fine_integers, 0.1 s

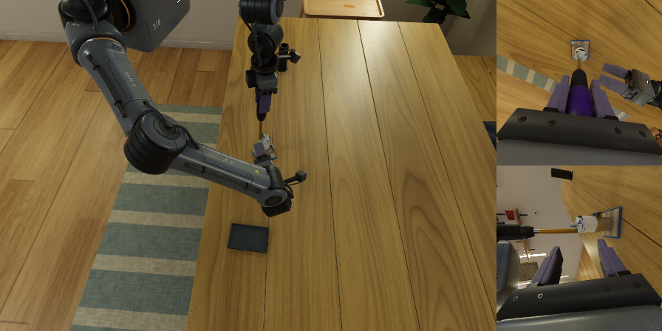R 437 -171 111, -46 83 -31, 38 -13 -92, 60. L 406 -94 246, 0 0 -100, 57 -82 0, 35. Base. Camera 617 -759 918, -21 54 -81, 93 36 0
43693,-17096,11051,-17471,-7104,1579,5972,40555,-9358,24589,-29935,-9467,45,3458,0,0,0

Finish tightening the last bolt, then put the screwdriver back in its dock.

43674,-17094,11035,-17459,-7097,1582,5972,40542,-9353,24439,-30015,-9329,1,2517,-6,5,1
